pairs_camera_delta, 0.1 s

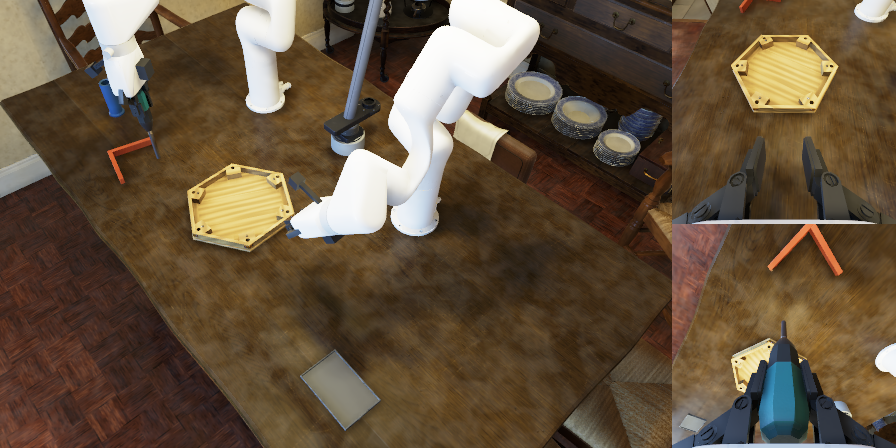R -474 -294 1306, 2 64 76, 21 -75 63, 34. L -79 -9 1213, -52 4 85, 70 -55 46, 40. Camera 1084, 0 -64 -77

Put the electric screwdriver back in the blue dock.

R: position x=-32 y=-39 z=+22 rotation rx=+0.2 ry=+0.0 rz=+0.1 grip=-13 | L: position x=+2 y=+1 z=-4 rotation rx=+0.0 ry=+0.4 rz=+0.3
